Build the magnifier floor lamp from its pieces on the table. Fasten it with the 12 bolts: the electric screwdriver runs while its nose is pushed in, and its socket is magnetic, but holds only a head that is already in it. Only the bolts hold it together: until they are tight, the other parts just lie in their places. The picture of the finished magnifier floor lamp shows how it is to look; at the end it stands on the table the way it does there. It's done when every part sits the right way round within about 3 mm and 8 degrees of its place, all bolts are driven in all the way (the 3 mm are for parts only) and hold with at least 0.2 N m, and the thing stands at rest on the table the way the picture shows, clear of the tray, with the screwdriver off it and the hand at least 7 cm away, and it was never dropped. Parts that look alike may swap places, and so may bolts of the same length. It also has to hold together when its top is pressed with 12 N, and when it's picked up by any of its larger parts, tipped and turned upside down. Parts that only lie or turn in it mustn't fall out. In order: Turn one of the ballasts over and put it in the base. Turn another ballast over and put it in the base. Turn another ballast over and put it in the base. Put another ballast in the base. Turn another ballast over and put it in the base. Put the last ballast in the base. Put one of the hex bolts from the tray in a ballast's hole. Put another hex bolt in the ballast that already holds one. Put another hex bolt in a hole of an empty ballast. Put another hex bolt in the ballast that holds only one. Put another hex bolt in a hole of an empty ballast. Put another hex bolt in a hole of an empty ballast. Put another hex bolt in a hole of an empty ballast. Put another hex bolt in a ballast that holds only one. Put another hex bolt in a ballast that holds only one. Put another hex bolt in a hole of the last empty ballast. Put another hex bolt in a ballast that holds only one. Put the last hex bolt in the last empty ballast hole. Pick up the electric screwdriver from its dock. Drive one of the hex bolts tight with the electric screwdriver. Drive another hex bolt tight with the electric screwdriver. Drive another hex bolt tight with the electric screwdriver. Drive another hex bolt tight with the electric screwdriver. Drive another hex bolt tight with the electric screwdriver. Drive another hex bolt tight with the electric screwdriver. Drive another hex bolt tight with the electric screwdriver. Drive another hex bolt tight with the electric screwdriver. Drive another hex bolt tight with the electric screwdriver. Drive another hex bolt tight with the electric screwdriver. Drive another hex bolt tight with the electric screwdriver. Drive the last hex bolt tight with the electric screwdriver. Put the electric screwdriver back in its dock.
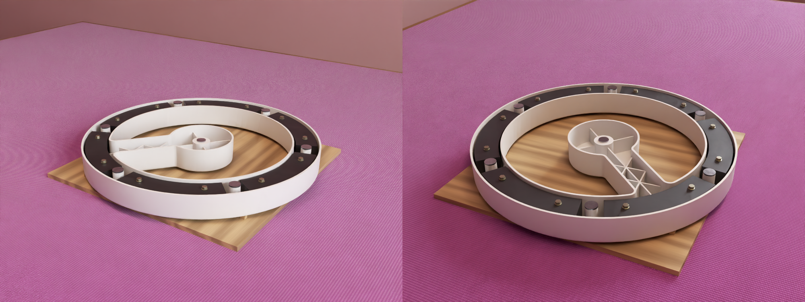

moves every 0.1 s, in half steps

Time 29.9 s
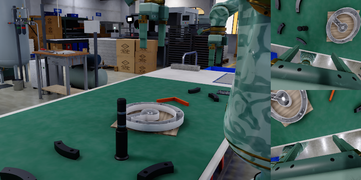C515 R593542518500600500554500584110e653450505 L517518450500600500555500584110e492459382

hold
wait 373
L502500500500498498500
L508502501503496494500
L516504501503494490500e496504496
R500498498 L524506502503490486500
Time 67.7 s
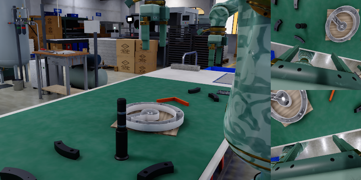C515 R593542518500600500554500584110e653450505 L519519450504600502552497585110e491460382

L532506503504484480500e493510493
L540506504504480472500e491508489
L548504506505476466500e487514489
L554498507503470462500e485520487
L559492509502464456500e483522484
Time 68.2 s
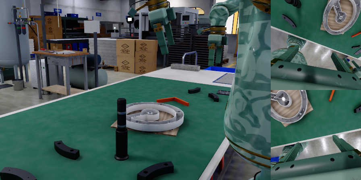C515 R593542518500600500554500584110e653450505 L532520452533594510526481595110e489463379

L563488514500458450500e482528482
L563476518497452444500e482528480
L560466519492446435500e480532478
Re500498500 L556452523486442428500e480534474
L546444528479438424500e482536474
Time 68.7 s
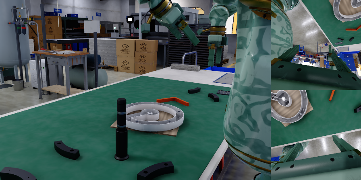C515 R593542518500600500554500584110e653450504 L548511457571564531466492594110e484471374

L529438533471434419500e482536472
L509438539464432410500e483544470
L486438543458430406500
L462444545451430401500e485544467
L438458545445430395500
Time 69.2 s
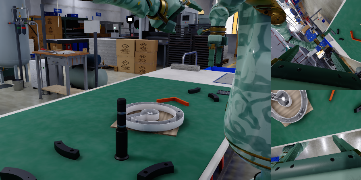C515 R593542518500600500554500584110e653450505 L545495469573517566444569545110e480480366

L414476544442428390500
L394498537440428388500
L377520527440426386500
L366540512444426391500
L362558496449424397500
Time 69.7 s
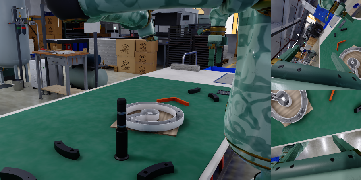C515 R593542518500600500554500584110e653450505 L518498476529508595524596485110e477491356

L359570477451422401500
L367578458454424408500e499538462
L379580441457426418500e503538464
L394580424458428426500e503530464
L414578410460430432500e503524466
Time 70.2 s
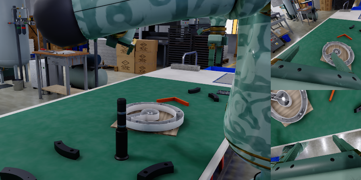C515 R593542518500600500554500584110e653450505 L483519463482545587594535501110e477500345

L431576399459434438500e503522466
L449566393461442444500e505518468
L466558390462446450500e505516468
L478552388462450454500e505514470
L490542391463456461500e504512472
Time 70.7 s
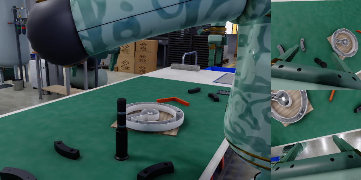C515 R593542518500600500554500584110e653450505 L470537431478585548585493552110e479505336

L495530395465462467500e506512474
L499522401466466471500e506510476
L500516410470472475500e506508478
L501510418472476479500e506508480
L501504426475480484500e506506482
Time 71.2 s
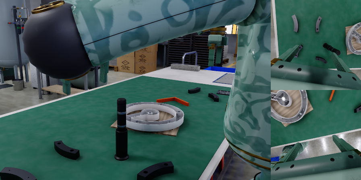C515 R593542518500600500554500584110e653450505 L470542408490598520566492574110e481508328

L500500434479484486500e506504482
L499498444481488488500e503502484
L498498452485490493500e503502488
L498498460486492495500e503502488
L499498468490494495500e503502490
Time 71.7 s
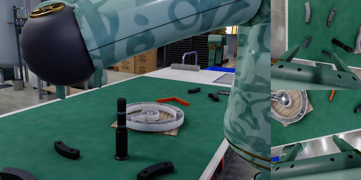C515 R593542518500600500554500584110e653450505 L470542394498600504557498582110e482509324

L498498476492496497500
L498498482494496497500e500500496
hold
L500500498
hold
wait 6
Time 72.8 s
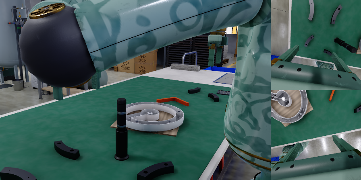C515 R593542518500600500554500584110e653450505 L470542390500600500555500584110e482510323

R498500496498502502500
R493500491495506506500
R485502487493512509500e502504502
R478502478489516511500
R470500473485520515500e504510502
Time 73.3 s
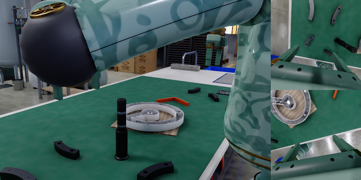C515 R589543514492599493562510578110e654451505 L470542390500600500555500584110e482510323

R463498469482526518500e506512501
R455496466478532522500e508514503
R447490463472538524500e510518505
R443486463468542525500e510522505
R437480462463546527500e512524503
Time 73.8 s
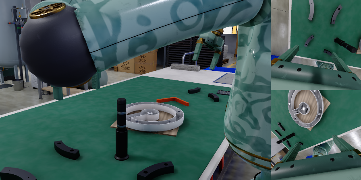C515 R576541506470593478578537550110e656456506 L470542390500600500555500584110e482510323

R431470464457552528500e512526503
R424462469451558528500
R424456477446562525500e509532507
R423450487440566525500
R426444499434570524500
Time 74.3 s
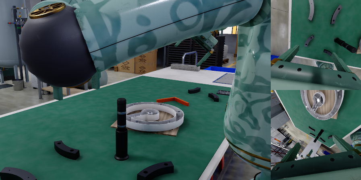C515 R554528499430564467571563470110e658464508 L469542390500600500555500584110e482510323

R429442512426572521500e505536507
R436446524420572519500
R442452537414574516500
R452462546409572512500
R461476551403572509500
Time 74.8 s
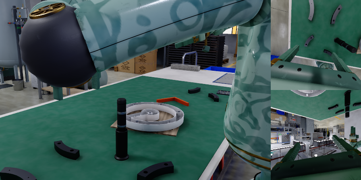C515 R539516508406533487517512402110e659474510 L470542390500600500555500584110e482510323

R471494554401572507500
R479512552397572503500
R488530545396568499500
R495548536392568494500
R498558524388570492500
